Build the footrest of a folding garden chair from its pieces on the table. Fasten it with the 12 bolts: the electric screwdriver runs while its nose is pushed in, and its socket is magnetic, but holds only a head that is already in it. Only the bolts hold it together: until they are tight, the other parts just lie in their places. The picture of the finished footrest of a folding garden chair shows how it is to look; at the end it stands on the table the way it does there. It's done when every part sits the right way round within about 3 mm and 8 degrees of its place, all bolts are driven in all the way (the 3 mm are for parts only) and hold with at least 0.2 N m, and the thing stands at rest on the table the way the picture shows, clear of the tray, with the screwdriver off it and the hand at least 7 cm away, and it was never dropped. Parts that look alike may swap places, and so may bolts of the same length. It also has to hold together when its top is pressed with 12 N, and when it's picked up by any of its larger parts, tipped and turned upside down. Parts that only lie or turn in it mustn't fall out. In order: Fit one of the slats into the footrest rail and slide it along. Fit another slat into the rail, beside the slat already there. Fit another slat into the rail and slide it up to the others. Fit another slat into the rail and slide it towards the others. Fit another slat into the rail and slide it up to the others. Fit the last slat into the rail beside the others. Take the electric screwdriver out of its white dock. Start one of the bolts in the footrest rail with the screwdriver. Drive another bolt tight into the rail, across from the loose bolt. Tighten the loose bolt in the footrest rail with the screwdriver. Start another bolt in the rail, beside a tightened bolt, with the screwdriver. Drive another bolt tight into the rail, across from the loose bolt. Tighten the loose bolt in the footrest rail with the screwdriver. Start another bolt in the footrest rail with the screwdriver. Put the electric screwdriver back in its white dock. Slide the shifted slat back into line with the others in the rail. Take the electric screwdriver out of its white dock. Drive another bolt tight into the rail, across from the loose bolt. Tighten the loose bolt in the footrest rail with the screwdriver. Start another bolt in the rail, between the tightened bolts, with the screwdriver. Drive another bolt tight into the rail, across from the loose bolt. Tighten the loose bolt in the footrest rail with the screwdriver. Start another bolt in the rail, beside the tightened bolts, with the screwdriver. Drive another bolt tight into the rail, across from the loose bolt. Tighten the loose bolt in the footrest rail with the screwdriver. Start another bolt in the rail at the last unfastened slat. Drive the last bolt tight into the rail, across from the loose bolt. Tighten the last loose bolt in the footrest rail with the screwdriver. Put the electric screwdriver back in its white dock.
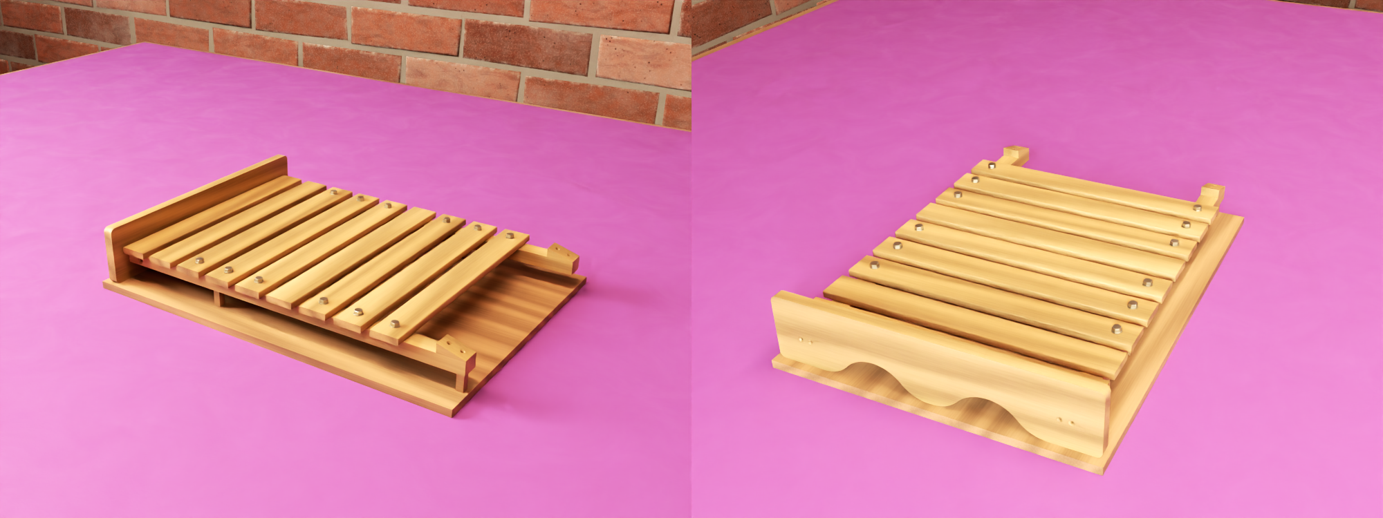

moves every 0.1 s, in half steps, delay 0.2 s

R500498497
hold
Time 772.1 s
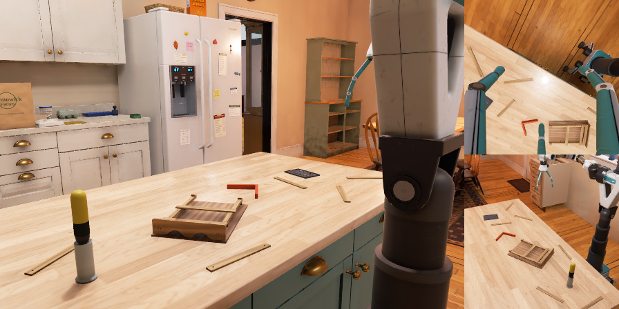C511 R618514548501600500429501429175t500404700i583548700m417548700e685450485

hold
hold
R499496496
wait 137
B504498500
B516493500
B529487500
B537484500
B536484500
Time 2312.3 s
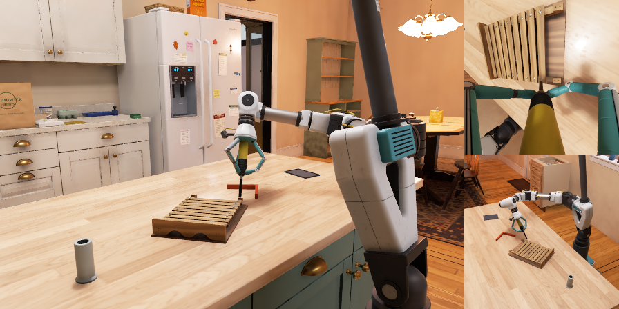C511 R506580555489589456570538560019t500483666i514508666m487506666e600536579

Ri474485479
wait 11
Rm520485484
hold
hold
Ri474484479
hold
hold
hold
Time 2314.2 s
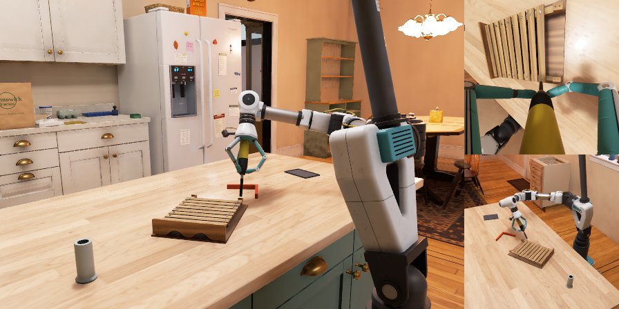C511 R507580555490589456570538560019t500483666i515508666m487506666e600536579

hold
hold
hold
hold
hold
hold
hold
hold
hold
hold
hold
hold
hold
hold
Rm519486484
hold
Ri474484478
hold
hold
hold
hold
hold
hold
hold
hold
hold
hold
hold
Ri474483478
hold
hold
hold
hold
hold
hold
hold
hold
hold
Rm519486485
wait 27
Rm518487485
hold
hold
hold
hold
hold
hold
hold
hold
hold
hold
hold
hold
hold
hold
hold
hold
Ri473483477
hold
hold
hold
hold
hold
hold
hold
hold
hold
hold
hold
Rm518487486
hold
hold
hold
hold
hold
hold
hold
hold
hold
hold
hold
hold
hold
hold
hold
hold
hold
hold
hold
hold
hold
Ri474482477
hold
hold
hold
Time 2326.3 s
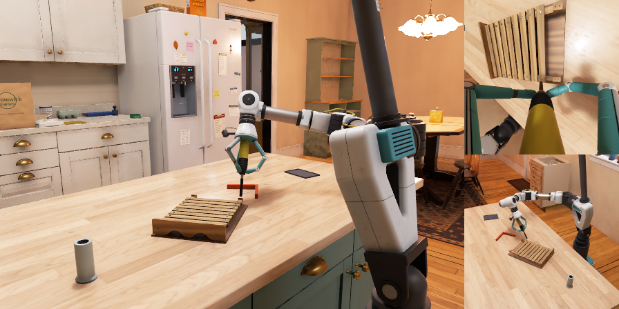C511 R507580555490589456570538560019t500483666i515507666m487507666e600536579

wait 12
Rm518486485
hold
hold
Rt500522485
hold
hold
hold
hold
hold
hold
hold
hold
hold
hold
hold
R500490497
R502472496
R502454496
R502444496
R500448497
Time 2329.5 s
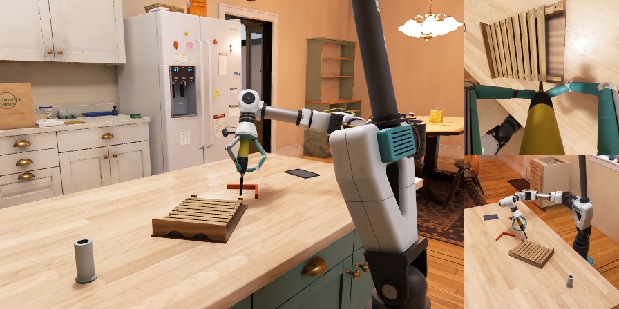C511 R507578555490589456570538560019t500483666i515507666m487507666e600535579

R500466497
hold
hold
hold
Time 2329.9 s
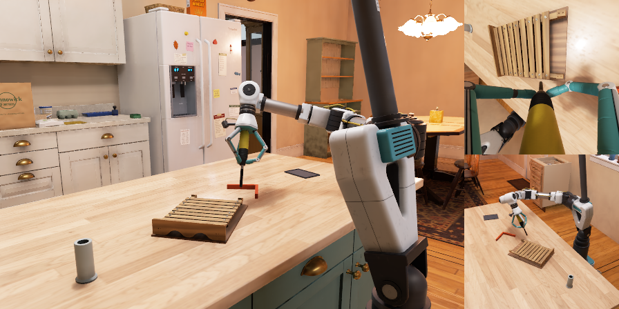C511 R507571555490589456570538560019t500483666i515507666m487507666e599532579

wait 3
B500506500
B500518500
B500531500
B501543500
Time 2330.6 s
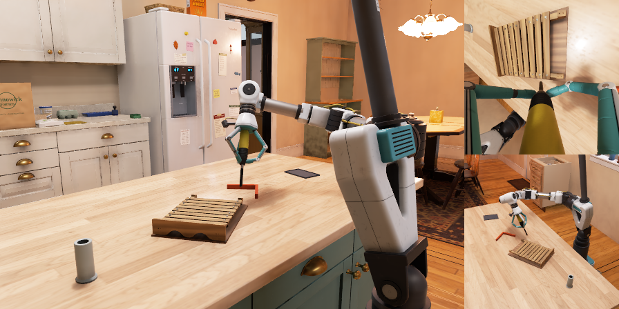C511 R507571555489589456570539560019t500483666i515507666m487507666e596532577

B501553500
B501559499
B501561499
B501561500
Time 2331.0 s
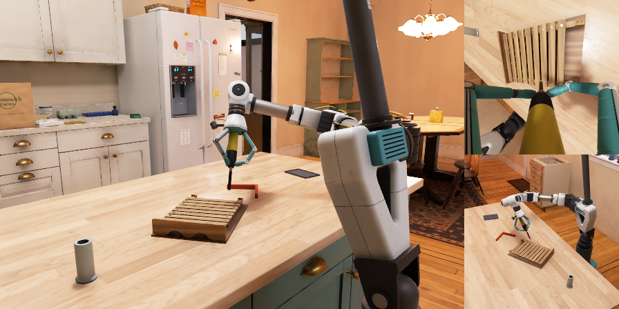C511 R491571539490589456570538560019t500483666i515507666m487507666e579531562

B500560500
B500558500
B501555500
B501548500
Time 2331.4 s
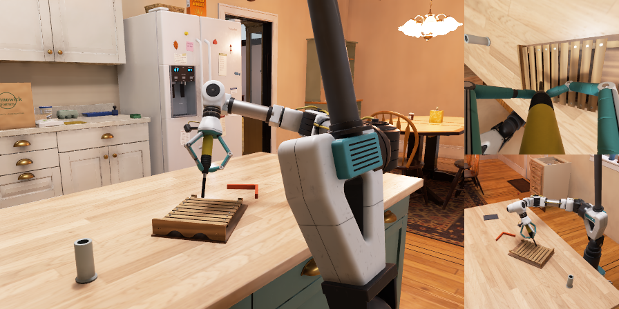C511 R474571524490589456570538560019t500483666i515507666m487507666e568532548

B501538500
B500525500
B500510500
hold
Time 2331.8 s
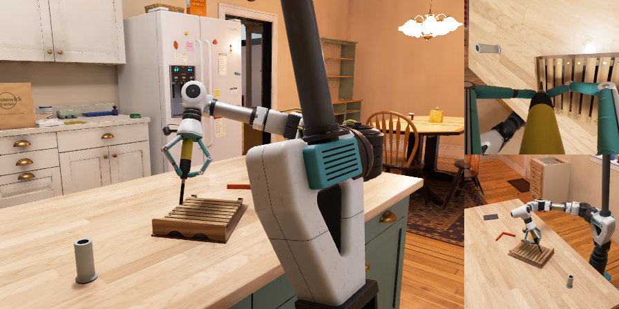C511 R457571507490589457570537561019t500483666i515507666m487507666e551532532

hold
hold
hold
hold
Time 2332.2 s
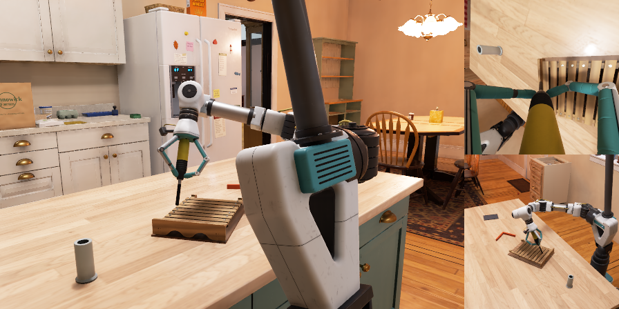C511 R461571511489589455570539560019t500483666i515507666m487507666e552532533

hold
hold
hold
hold
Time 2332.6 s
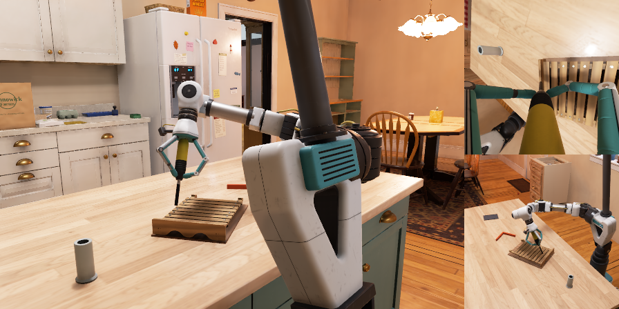C511 R456570505490590457570537561019t500483666i515507666m487507666e549531531

hold
hold
Ri473483478
R487492482 B500500500
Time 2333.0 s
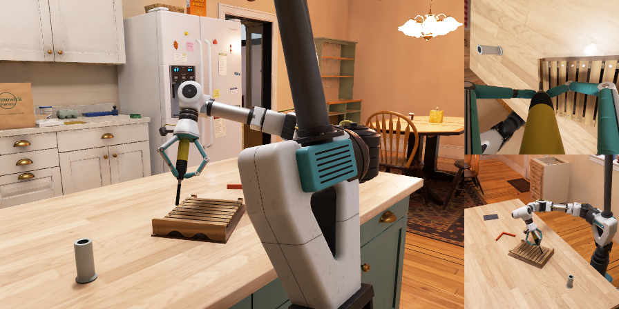C511 R460571510489589455570539560019t500483666i515507666m487507666e552532533

hold
hold
hold
hold
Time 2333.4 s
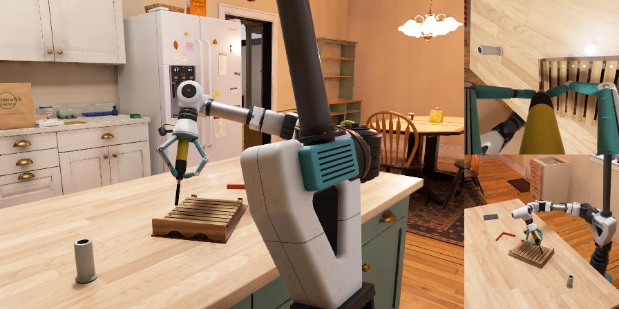C511 R457571507490590457570537561019t500483666i515507666m487507666e551532532

hold
hold
hold
hold
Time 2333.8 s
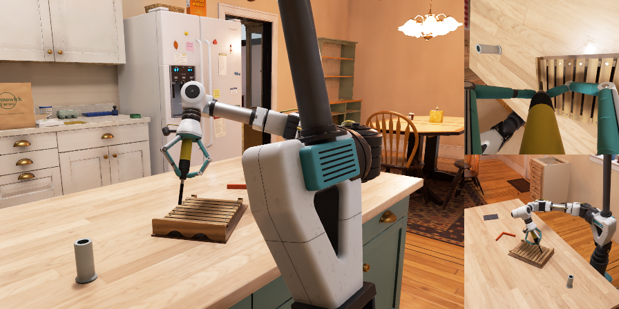C511 R461571511489589455570539560019t500483666i515507666m487507666e552532533

hold
R502496499
hold
hold
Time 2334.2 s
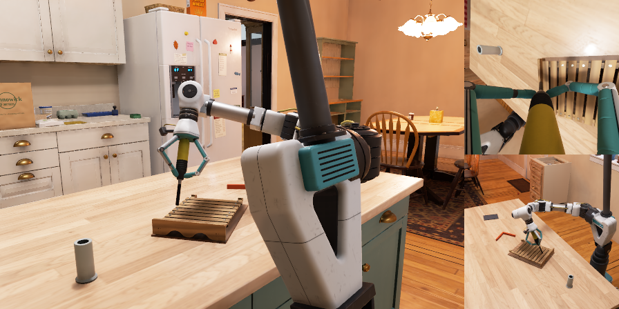C511 R458571507490589456570537560019t500483666i515507666m487507666e551532532

hold
hold
hold
hold
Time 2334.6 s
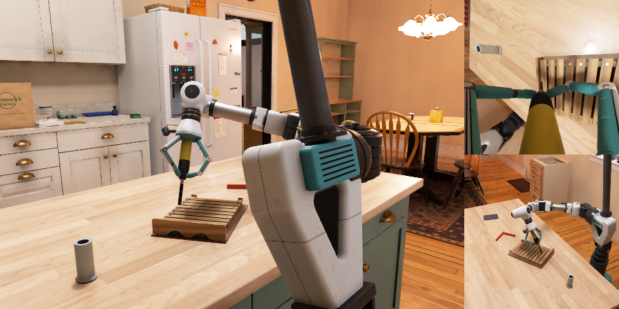C511 R460571510489589456570538560019t500483666i515507666m487507666e552532533

hold
hold
hold
hold
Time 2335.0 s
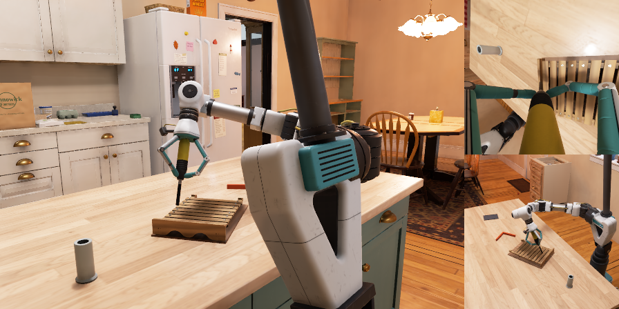C511 R458571508490589456570538560019t500483666i515507666m487507666e551532533

hold
hold
hold
hold
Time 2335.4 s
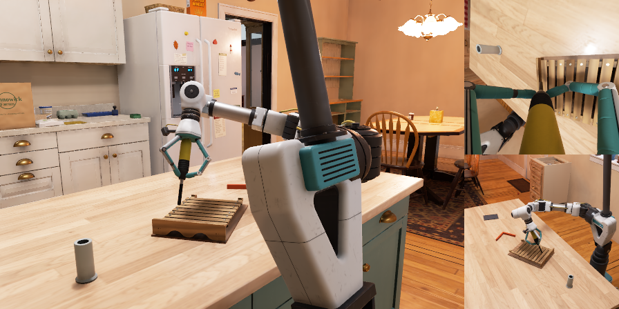C511 R460571510489589456570538560019t500483666i515507666m487507666e552532533

hold
hold
hold
hold
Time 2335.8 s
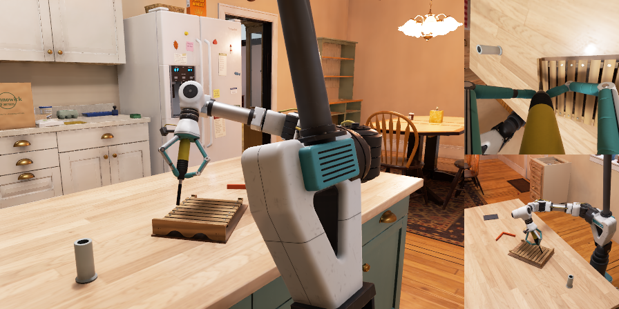C511 R459571508490589456570538560019t500483666i515507666m487507666e551532533

hold
hold
hold
hold
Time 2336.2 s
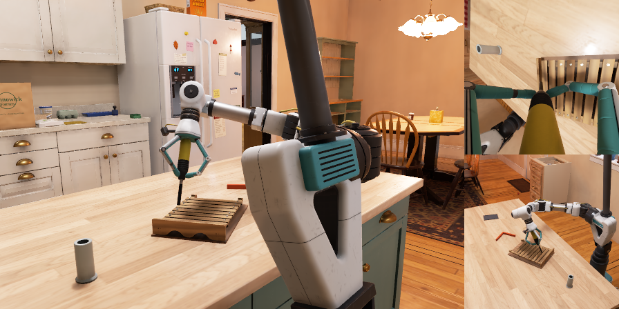C511 R460571509489589456570538560019t500483666i515507666m487507666e552532533

hold
hold
hold
R496490490503500500500
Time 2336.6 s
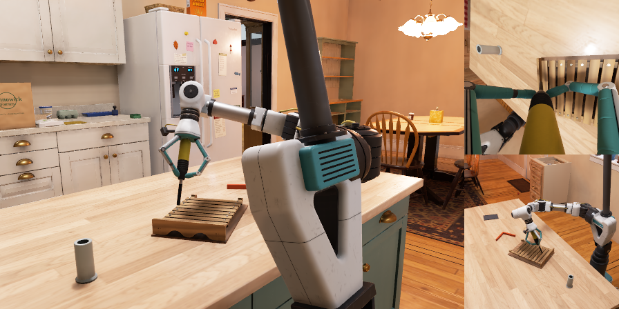C511 R459571509489589456570538560019t500483666i515507666m487507666e552532533

R489476475507500499500
R473462451514498498500
R457454423519496497500
R444454403521496497500
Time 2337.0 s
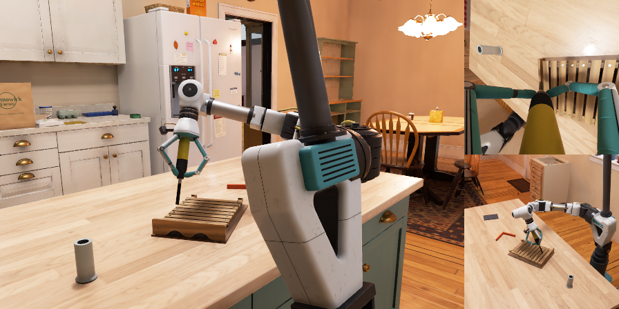C511 R458569506490590459570536561019t500483666i515507666m487507666e549530532

R436460391521496497500
R435466387520496498500
R435472387520496498500
R432474386517496498500e402456455
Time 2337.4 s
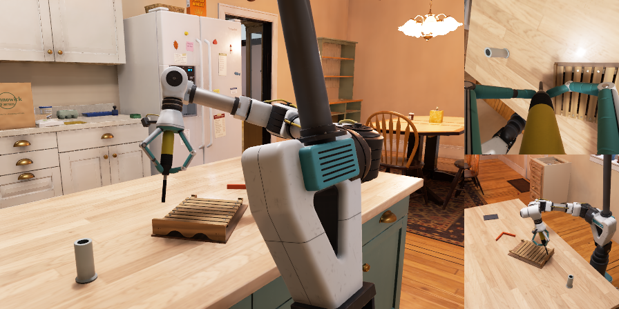C511 R448563490493595469569527567019t500483666i515507666m487507666e535523529

R429476386517496498500m518487485
R428478385517496498500
R428478385517496498500
R431482385518496500500
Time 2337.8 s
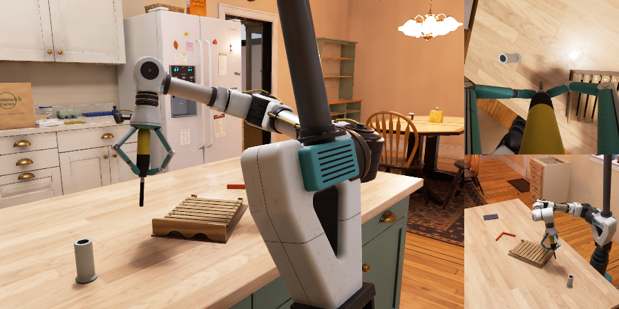C511 R436559472495598479568519571019t500483666i515507666m487507666e517515520

R431488385518496500500
R432494386520496498500
R435502387521496497500
R443508398521496497500
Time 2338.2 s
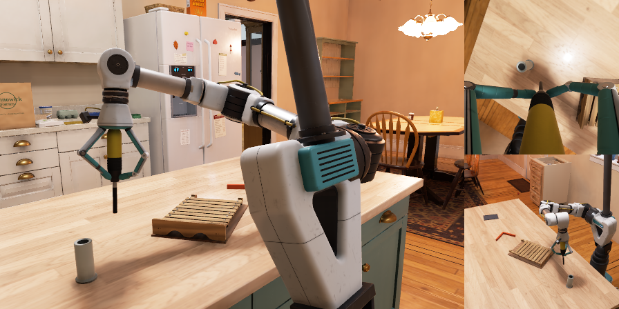C511 R426558456496599488566511574019t500483666i515507666m487507666e504510509

R456514419517496498500
R471512446513498499500
hold
hold
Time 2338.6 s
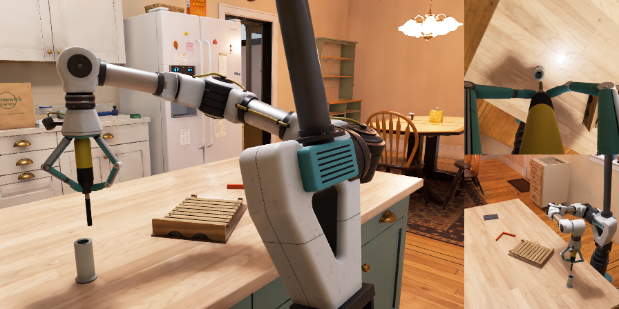C511 R416560440499600500565501576019t500483666i515507666m487507666e488505490

hold
hold
R502496499
hold
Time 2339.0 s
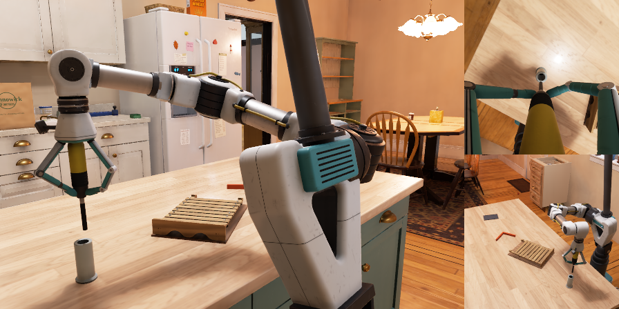C511 R415561439499600501565500576019t500483666i515507666m487507666e487504489

hold
hold
hold
hold
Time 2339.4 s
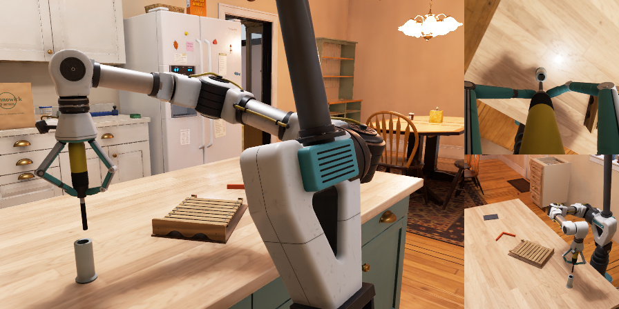C511 R415561439499600501565500576019t500483666i515507666m487507666e487504489

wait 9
R496506498
R492518499
R487528503
R487534503
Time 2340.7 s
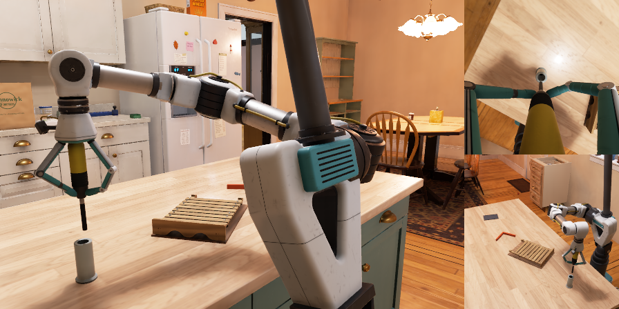C511 R415562439499600501565500576019t500483666i515507666m487507666e487505489

R491542502
R497550500
R502556499
R502558499
